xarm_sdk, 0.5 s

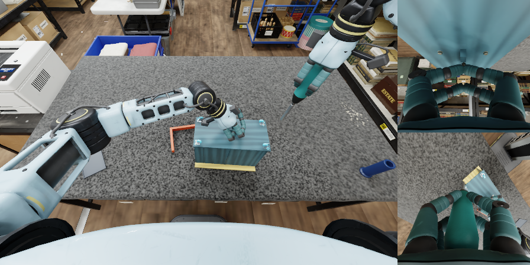R 455 -288 1159, 1 1 -100, -71 71 0, 7, tips 22 -11 128, 19 12 129, -19 5 127, -19 -8 128. L 440 -156 969, -4 -67 -74, 100 -6 0, 0, tips 19 5 109, 19 -6 109, -19 -6 109, -19 6 109. Base. Head 0 58. Camera 124 -2 1458, 53 0 -85, 0 -100 0
right.set_servo_cartesian([455.5, -288.3, 1159.3, -180.0, 0.6, -134.9])
right.set_gripper_position(51)
right.move_thumb(22.1, -10.5, 128.1)
right.move_index(18.6, 12.4, 128.9)
right.move_middle(-18.6, 5.5, 127.2)
right.move_ring(-18.6, -8.1, 128.2)
left.set_servo_cartesian([439.6, -156.0, 968.6, -180.0, 42.4, 86.4])
left.set_gripper_position(0)
left.move_thumb(18.6, 5.5, 108.7)
left.move_index(18.6, -6.4, 109.0)
left.move_middle(-18.6, -5.9, 108.6)
left.move_ring(-18.6, 5.5, 108.9)
base.move(0.0, 0.0, 0.0)
head.move(0.1, 58.1)

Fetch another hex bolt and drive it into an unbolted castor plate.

right.set_servo_cartesian([455.2, -288.2, 1160.4, -179.9, 0.6, -134.9])
right.set_gripper_position(0)
right.move_thumb(18.9, 9.7, 116.9)
right.move_index(18.6, -20.9, 106.9)
right.move_middle(-18.6, -20.6, 107.3)
right.move_ring(-18.6, 20.6, 107.6)
left.set_servo_cartesian([439.0, -155.2, 965.6, -180.0, 42.4, 86.4])
left.move_thumb(18.6, 2.3, 106.5)
left.move_index(18.6, -0.8, 105.1)
left.move_middle(-18.6, -0.5, 105.0)
left.move_ring(-18.6, 0.1, 105.2)
base.move(0.0, -0.1, 0.0)
